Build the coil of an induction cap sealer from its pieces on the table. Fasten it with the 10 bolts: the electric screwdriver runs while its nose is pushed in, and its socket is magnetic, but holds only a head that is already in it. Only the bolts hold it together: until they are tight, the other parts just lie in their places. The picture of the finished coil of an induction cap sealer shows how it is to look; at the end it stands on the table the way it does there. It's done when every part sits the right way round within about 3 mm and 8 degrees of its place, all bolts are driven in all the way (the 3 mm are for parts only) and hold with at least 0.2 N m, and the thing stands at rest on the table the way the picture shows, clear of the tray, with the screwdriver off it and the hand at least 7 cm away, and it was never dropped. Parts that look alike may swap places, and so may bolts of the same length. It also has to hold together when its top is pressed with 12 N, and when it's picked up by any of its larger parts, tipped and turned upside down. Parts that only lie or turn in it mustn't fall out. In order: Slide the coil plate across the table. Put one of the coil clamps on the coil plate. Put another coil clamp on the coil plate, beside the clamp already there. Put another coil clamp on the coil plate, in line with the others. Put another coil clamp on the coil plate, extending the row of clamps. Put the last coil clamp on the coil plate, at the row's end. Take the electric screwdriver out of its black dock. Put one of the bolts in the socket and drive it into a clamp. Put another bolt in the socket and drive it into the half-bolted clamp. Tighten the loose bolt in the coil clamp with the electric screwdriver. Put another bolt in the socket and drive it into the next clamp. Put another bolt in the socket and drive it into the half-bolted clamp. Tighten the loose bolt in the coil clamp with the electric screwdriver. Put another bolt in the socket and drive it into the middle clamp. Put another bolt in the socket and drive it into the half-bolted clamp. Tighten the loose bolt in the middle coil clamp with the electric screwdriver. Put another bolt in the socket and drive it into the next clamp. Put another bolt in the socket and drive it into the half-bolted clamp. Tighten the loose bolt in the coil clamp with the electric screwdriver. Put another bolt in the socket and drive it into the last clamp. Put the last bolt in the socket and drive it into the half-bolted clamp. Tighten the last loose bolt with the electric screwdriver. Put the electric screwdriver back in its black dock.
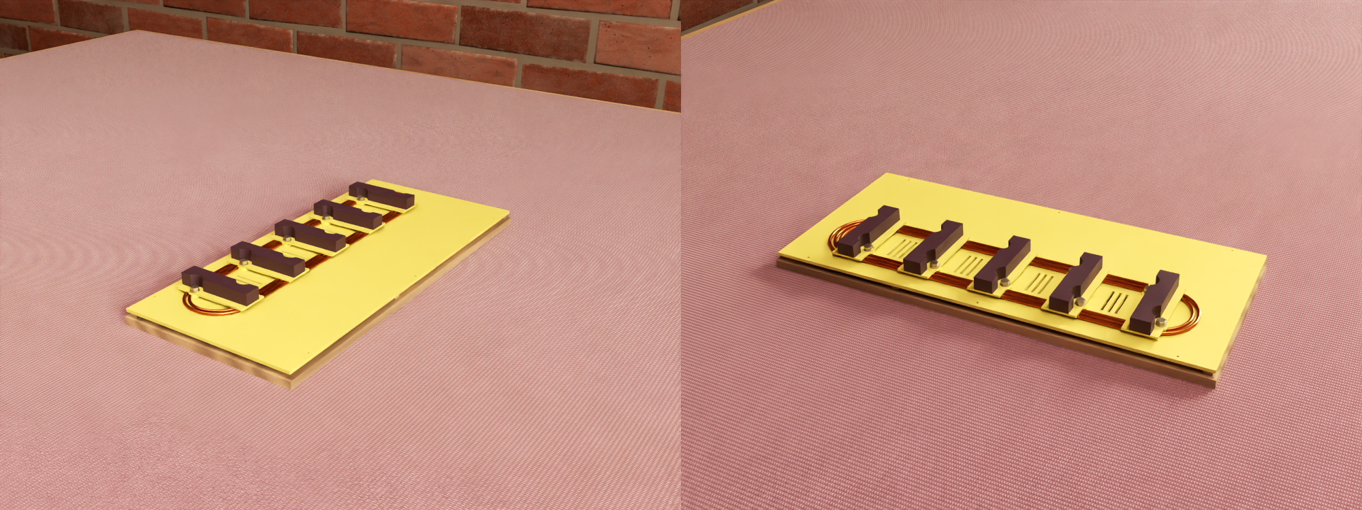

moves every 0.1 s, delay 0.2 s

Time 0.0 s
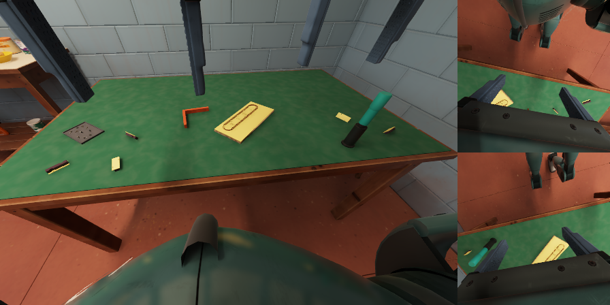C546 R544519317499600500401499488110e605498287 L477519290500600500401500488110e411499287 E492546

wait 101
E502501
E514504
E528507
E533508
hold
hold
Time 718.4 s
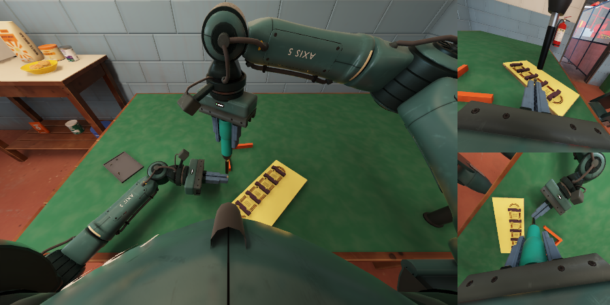C548 R503566318500600501414500550035e577524309 L504608318599515499499500400003e411603253 E500548

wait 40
R500500500
R500502500
R500505500
R500507501
R501508501
R501508500
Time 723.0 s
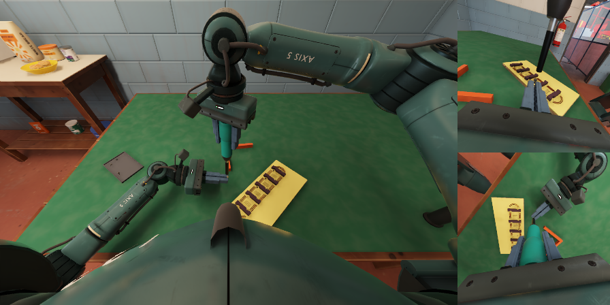C548 R503568318500600501414500550035e577524309 L504608318599515499499500400003e411603253 E500548

R500507500
R500505500
R500503500
R500503500
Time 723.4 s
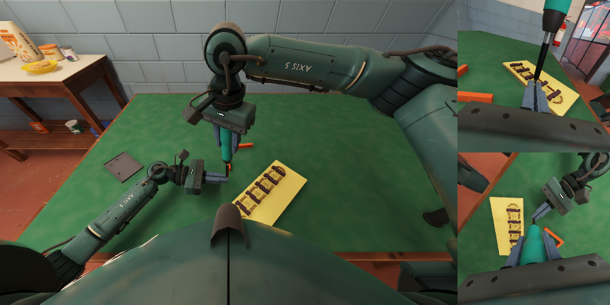C548 R503571318500600501414500550035e577526309 L503608318599515499499500400003e411603253 E500548

R500503500
R500503500
R500503500
R500504500
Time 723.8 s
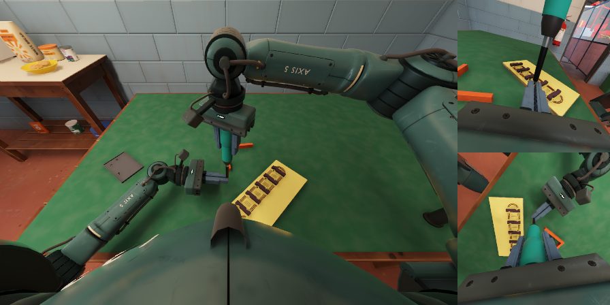C548 R503572318500600501414500550035e577527310 L503609318599516499499500400003e411602253 E500548

R500504500
R500504499
hold
L501497500500500497500
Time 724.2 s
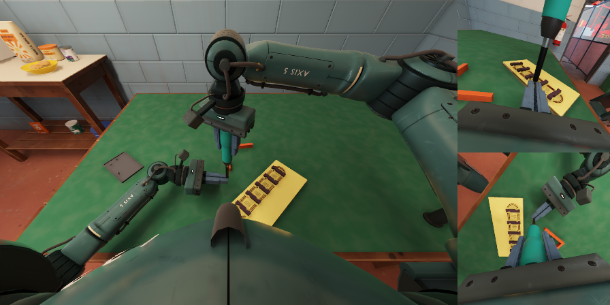C548 R503573318500600501414500550035e577528310 L503609318599516499499500400003e411602253 E500548

L501497500500499495496
L501497500500499493500
L501497500500500493500
L501498500500500493509
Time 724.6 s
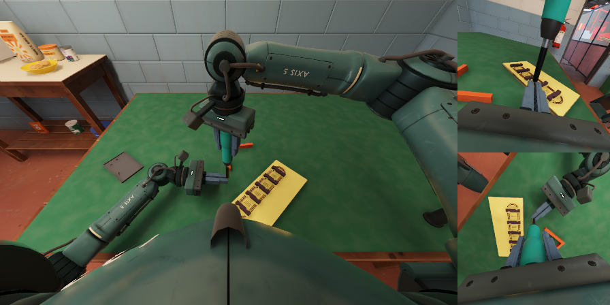C548 R503573318500600501414500550035e577528310 L504609317599512500500500400002e411603253 E500548

L501499500500500494500
L501498500500500496500
R500502500
L500498500500500499509
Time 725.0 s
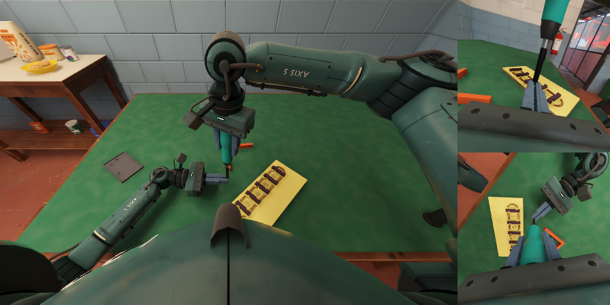C548 R503573318500600501414500550035e577528310 L504609318600504500500500400002e414605251 E500548

hold
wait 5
Re500513501 Le491494505
hold
L500499500
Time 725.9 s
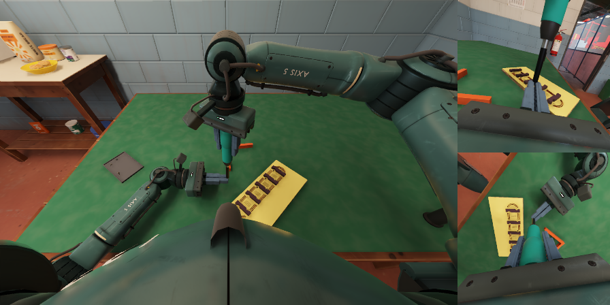C548 R503573318500600501414500550035e577528310 L504608318600503500500499400002e415605251 E500548

hold
hold
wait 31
L500499500500500500514
L500499500500500500507
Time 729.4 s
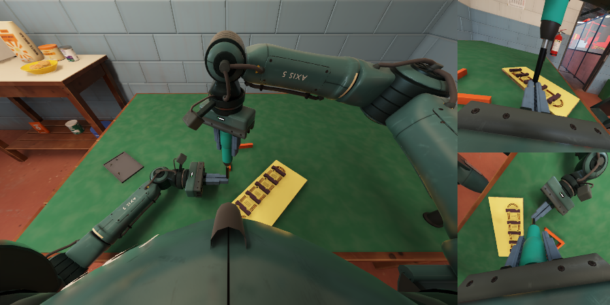C548 R503574318500600501414500550035e577531310 L504609318600503500500499400002e412604252 E500548

R500501499 L500498500500500499500
R500494499
R502485499
R511487495500500501500
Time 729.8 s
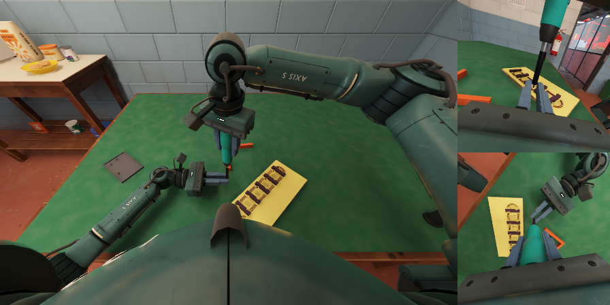C548 R503574318500600501414500550035e577531310 L504608318600503500500500400010e412604252 E500548

R523497491 L499503499
R534508487 L496504498500500501500
R541515484 L493507496500500503500
R541517484 L501508485500500509500
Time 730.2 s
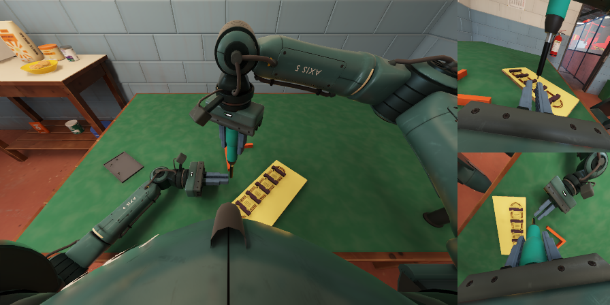C548 R508571316499600501414499550035e582530309 L504608317600503500500499400008e412604252 E500548

R537516485 L514507472500500516500
R526517488 L521506464500500520500
R516518493 L523506462500500521500
R507516498 L523505462500501522500e495494511
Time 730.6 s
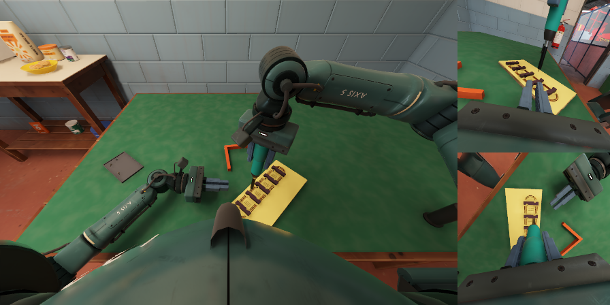C548 R525578309499600501414499550035e600535302 L505611311599516500500499400008e407601250 E500548

R502513499 L524505461500501522500
R500507500 L522506464500500521500
R500502500 L518506469500499518500
L512510479500499513500
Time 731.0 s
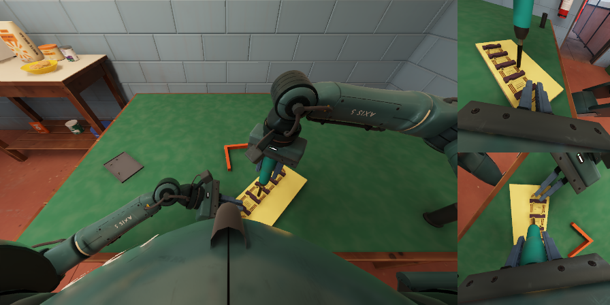C548 R529585307499600501414499550035e604539299 L515614294589546499499500400008e404599254 E500548

L507514488500500508500
L503515494
L501512498500500501500
L500507500
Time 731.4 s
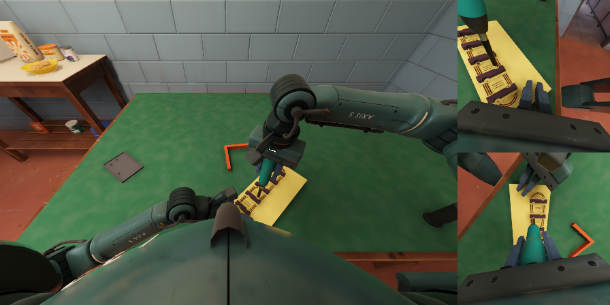C548 R529586307499600501414499550035e604539299 L521618284578563500500500400008e412603255 E500548

L500503500
hold
hold
hold
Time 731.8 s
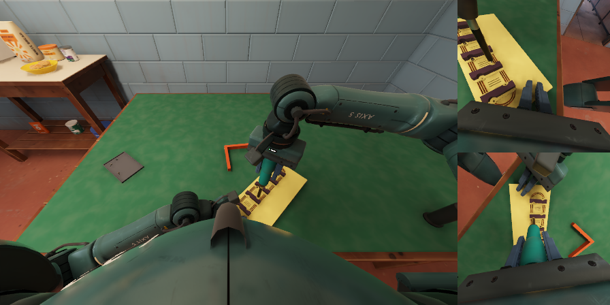C548 R529586307499600501414499550035e604539299 L521621284577564500500500400008e412603254 E500548

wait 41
R500500500
R501501500
R501503500 L500501500
R501505500
R501505500 L500502500
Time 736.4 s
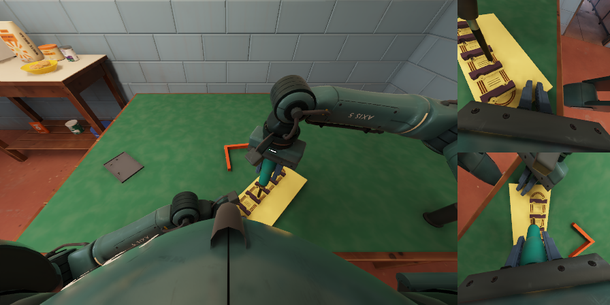C548 R530586307499600501414499550035e604540299 L521621284577564500500500400008e412603254 E500548

R500504500
R500503500 L500501500
R500502500 L500501500
R500501500
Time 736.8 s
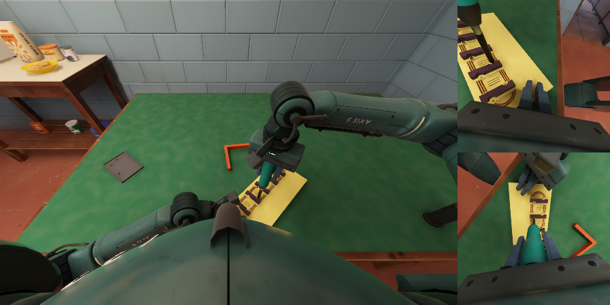C548 R530589308499600501414499550035e605541298 L521622284577564500500500400008e412603254 E500548

L500501500
L500501500
hold
R500499499
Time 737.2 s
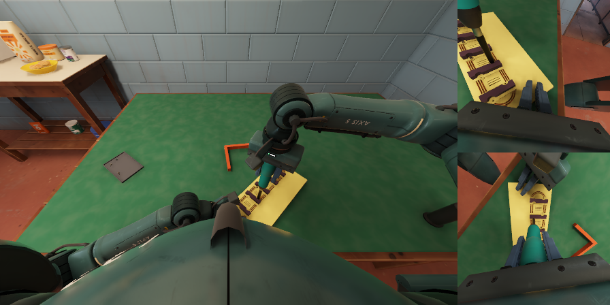C548 R530589308499600501414499550035e605541298 L522622284577564500500500400008e412603254 E500548

hold
R500499499
hold
hold
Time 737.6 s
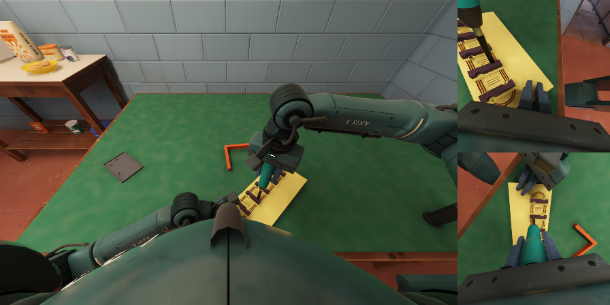C548 R530589307499600501414499550035e605541298 L522622284577564500500500400008e412603254 E500548

hold
Re498514500
hold
L500500500
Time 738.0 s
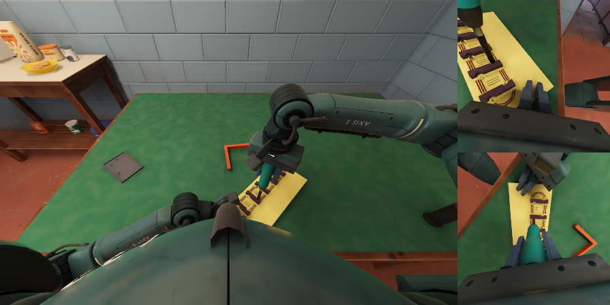C548 R530589307499600501414499550035e605541298 L522622284577564500500500400008e412603254 E500548

hold
hold
hold
hold
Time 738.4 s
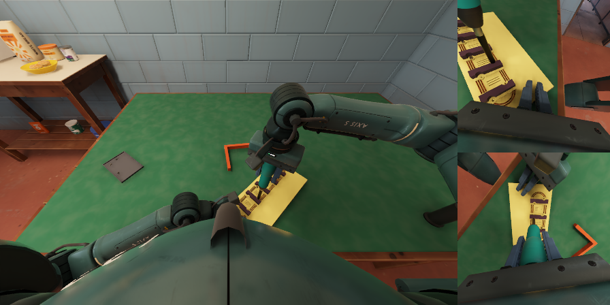C548 R525591307499600501413499549035e599546299 L517624284577564501501500400008e408605253 E500548

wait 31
L500501500
R499500500 L500502500
R499501500 L500502500
R500502500 L500503500
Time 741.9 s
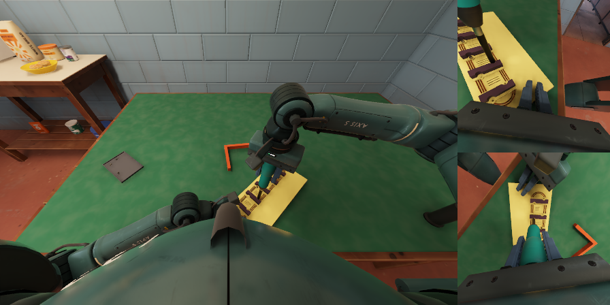C548 R524591307499600501413499549035e599546299 L517624284577564501501500400008e408605253 E500548

hold
R500502500
hold
R500502500
